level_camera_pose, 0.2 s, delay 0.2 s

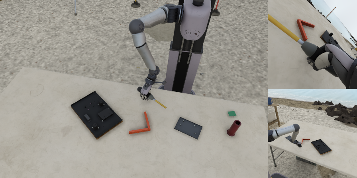R 73 1093 856, 9 99 -9, -71 1 -70, 0, tips 11 35 100, 17 37 103, 5 39 101, -11 39 102. Base. Camera 1125, -1 76 65, 100 1 0
R518773464509599491429501430000t500500500i500500500m500500500r500500500 B500500500

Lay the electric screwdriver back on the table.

R518774464t504516494i498479485m499497498
